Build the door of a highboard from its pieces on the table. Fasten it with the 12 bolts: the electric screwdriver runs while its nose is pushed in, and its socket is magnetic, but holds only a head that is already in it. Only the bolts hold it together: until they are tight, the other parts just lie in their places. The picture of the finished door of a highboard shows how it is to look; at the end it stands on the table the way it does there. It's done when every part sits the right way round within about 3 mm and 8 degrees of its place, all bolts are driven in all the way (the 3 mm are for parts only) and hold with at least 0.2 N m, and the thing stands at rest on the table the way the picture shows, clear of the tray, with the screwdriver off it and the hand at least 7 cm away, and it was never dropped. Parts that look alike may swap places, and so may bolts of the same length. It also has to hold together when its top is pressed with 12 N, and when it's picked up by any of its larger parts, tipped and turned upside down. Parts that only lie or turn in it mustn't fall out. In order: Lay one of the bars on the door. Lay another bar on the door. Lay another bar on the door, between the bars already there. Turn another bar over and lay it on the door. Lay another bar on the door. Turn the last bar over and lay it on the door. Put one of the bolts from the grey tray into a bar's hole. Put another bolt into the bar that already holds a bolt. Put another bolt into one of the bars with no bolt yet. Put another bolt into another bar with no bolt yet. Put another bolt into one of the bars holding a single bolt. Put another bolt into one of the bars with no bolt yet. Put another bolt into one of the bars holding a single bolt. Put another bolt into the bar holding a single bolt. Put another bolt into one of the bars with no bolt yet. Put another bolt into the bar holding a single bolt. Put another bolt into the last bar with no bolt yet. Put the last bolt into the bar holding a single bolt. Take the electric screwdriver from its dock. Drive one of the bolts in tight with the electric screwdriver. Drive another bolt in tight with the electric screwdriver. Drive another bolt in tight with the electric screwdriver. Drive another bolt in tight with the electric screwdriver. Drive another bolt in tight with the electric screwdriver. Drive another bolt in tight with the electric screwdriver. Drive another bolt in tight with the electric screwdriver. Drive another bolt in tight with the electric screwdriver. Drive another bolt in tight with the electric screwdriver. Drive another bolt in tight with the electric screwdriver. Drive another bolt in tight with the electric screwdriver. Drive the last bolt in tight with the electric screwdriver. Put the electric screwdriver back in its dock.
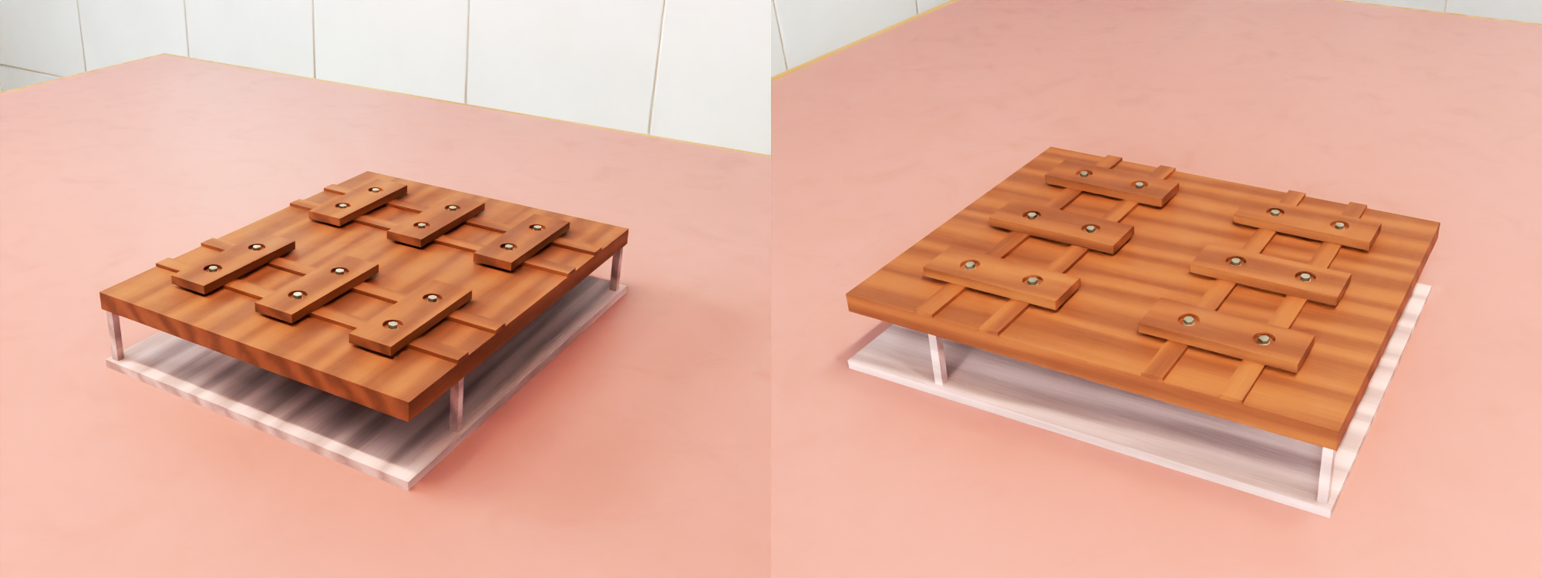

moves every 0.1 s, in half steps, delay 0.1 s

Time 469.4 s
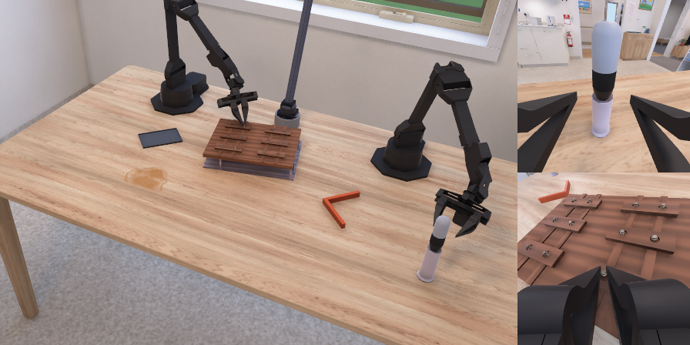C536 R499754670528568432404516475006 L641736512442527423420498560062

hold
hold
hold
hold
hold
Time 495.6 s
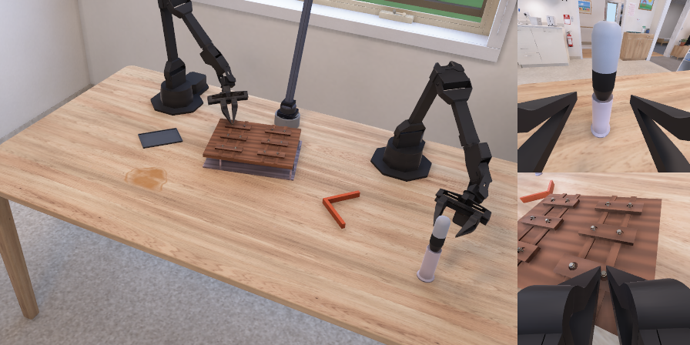C536 R488754672521569430402511482006 L641736512442527423420498560062

hold
hold
hold
hold
hold
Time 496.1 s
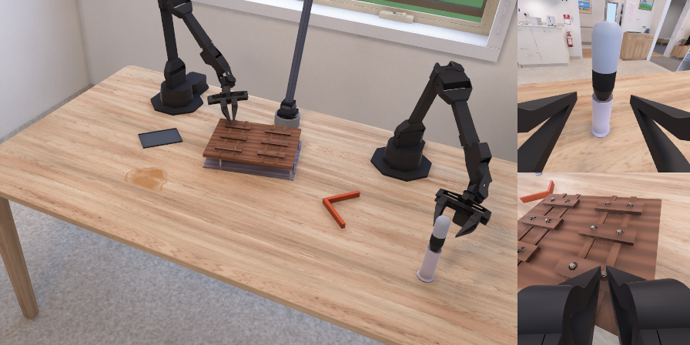C536 R488754672521569430402511482006 L641736512442527423420498560062

hold
hold
hold
hold
hold
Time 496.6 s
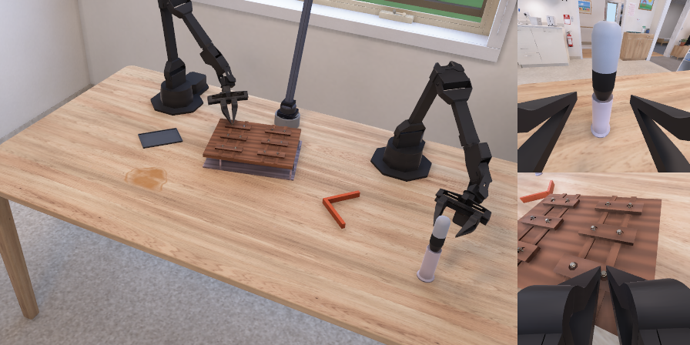C536 R488754672521569430402511482006 L641736512442527423420498560062

hold
hold
hold
hold
hold
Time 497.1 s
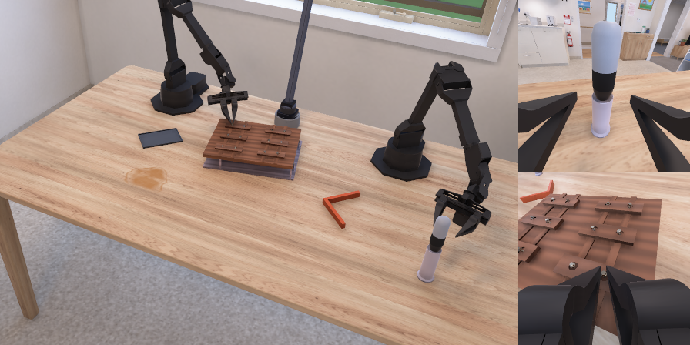C536 R488754672521569430402511482006 L641736512442527423420498560062

hold
hold
hold
hold
hold
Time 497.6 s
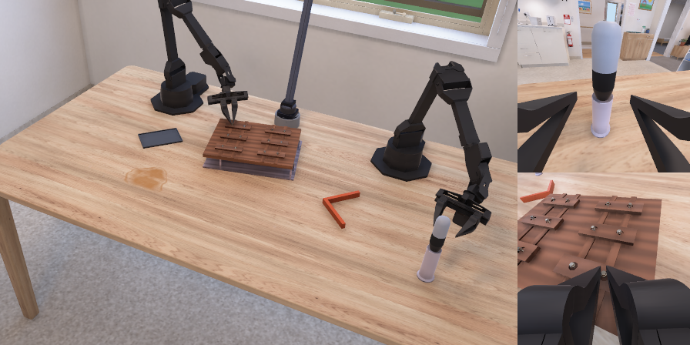C536 R488754672521569430402511482006 L641736512442527423420498560062

hold
hold
hold
hold
hold
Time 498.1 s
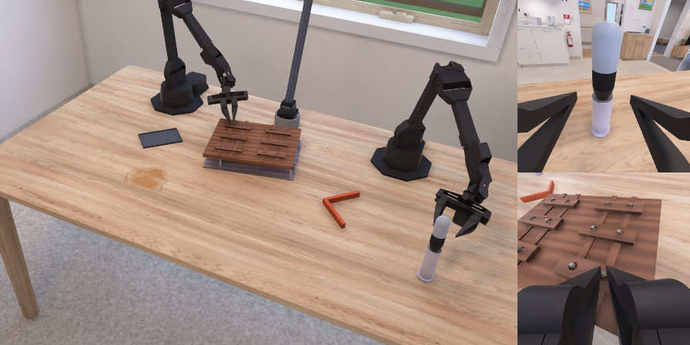C536 R488754672521569430402511482006 L641736512442527423420498560062

hold
hold
hold
hold
hold
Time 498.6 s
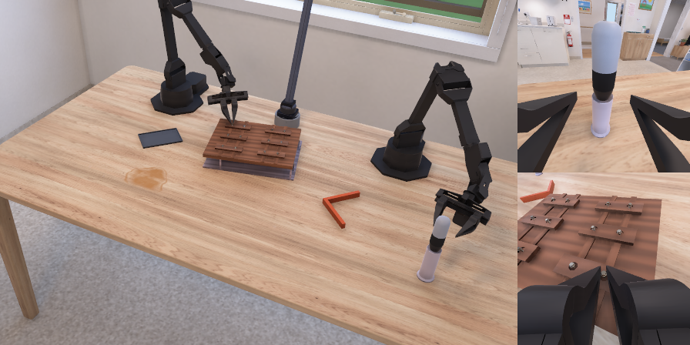C536 R488754672521569430402511482006 L641736512442527423420498560062

hold
hold
hold
hold
hold
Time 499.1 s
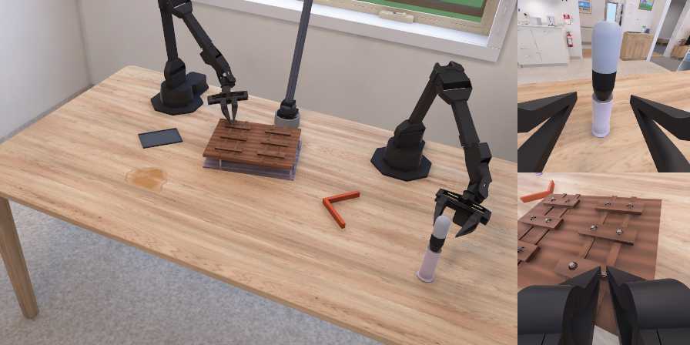C536 R488754672521569430402511482006 L641736512442527423420498560062

hold
hold
hold
hold
hold
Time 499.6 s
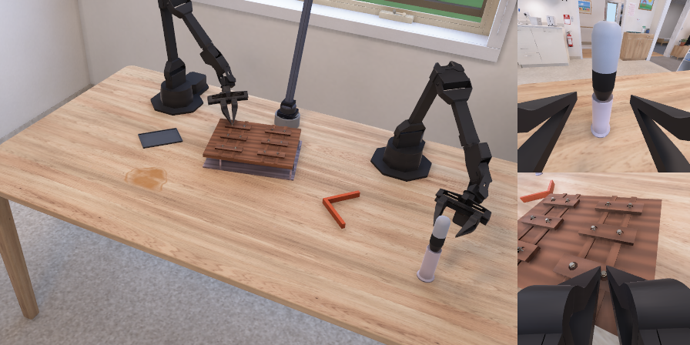C536 R488754672520568430402511482006 L641736512442527423420498560062

hold
hold
hold
hold
hold
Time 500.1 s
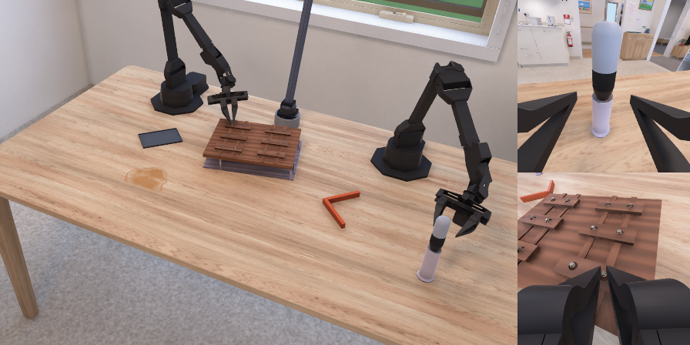C536 R488754672520568430402510482006 L641736512442527423420498560062

hold
hold
hold
hold
hold
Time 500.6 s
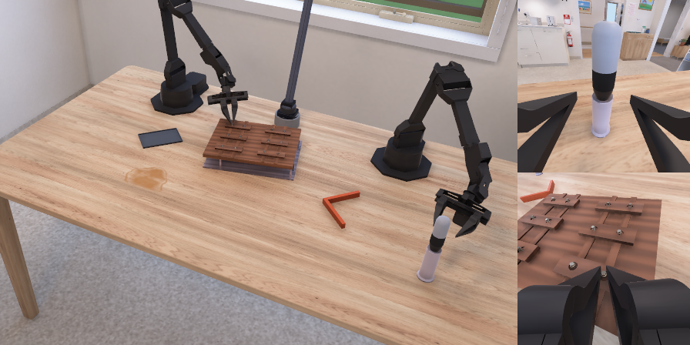C536 R488754672520568430402510482006 L641736512442527423420498560062

hold
hold
hold
hold
hold
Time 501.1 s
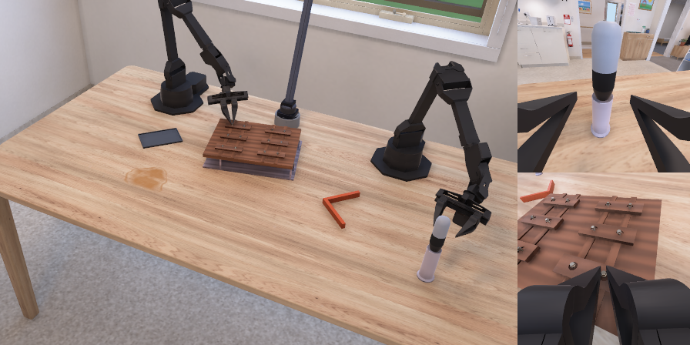C536 R487754672520568430402510482006 L641736512442527423420498560062

R500498498500502498515
R500498498500502498505
L501480496494500499494
R501490496500502498500 L498478490
R507478492497502495500 L497478484
